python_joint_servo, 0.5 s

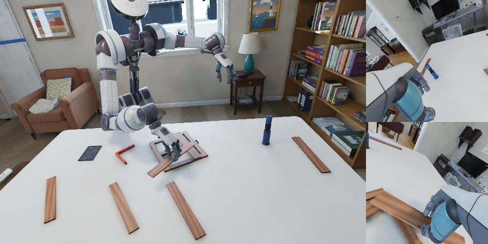R joints 36 21 -4 102 20 -80 6, 741 -305 104, 2 0 -100, 100 4 2, 24, tips 21 39 152, 30 81 153, 6 86 154. L joints 84 62 -63 123 53 -80 57, 660 245 335, 0 0 -100, -100 1 0, 45, tips 21 -25 153, 30 -91 155, 6 -91 154. Torso joints 515. Base. Camera 1423 -792 760, -66 57 -49, 68 72 -9
right.servo_j([0.630, 0.364, -0.071, 1.772, 0.347, -1.390, 0.105])
right.gripper.move(0.024)
right.move_thumb(0.021, 0.039, 0.152)
right.move_index(0.030, 0.081, 0.153)
right.move_middle(0.006, 0.086, 0.154)
left.servo_j([1.473, 1.077, -1.103, 2.145, 0.924, -1.401, 0.998])
left.gripper.move(0.045)
left.move_thumb(0.021, -0.025, 0.153)
left.move_index(0.030, -0.091, 0.155)
left.move_middle(0.006, -0.091, 0.154)
torso.move(0.515)
base.move(0.000, 0.000, 0.000)

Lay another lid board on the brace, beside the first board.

right.servo_j([0.597, 0.425, -0.121, 1.816, 0.614, -1.373, -0.160])
right.gripper.move(0.010)
right.move_thumb(0.024, 0.063, 0.143)
right.move_index(0.030, 0.066, 0.149)
right.move_middle(0.006, 0.076, 0.151)
left.servo_j([1.473, 1.076, -1.104, 2.145, 0.923, -1.402, 0.998])
left.gripper.move(0.046)
